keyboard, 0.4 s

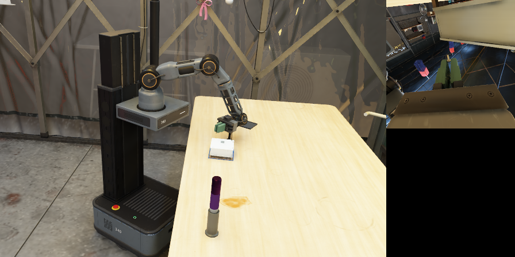R 165 748 1669, -66 -3 -75, 75 5 -66, 6. Base. Camera 1613, 2 41 91, 100 -5 0

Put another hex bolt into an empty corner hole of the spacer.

> a8 f10 s15 k4 q1 x6
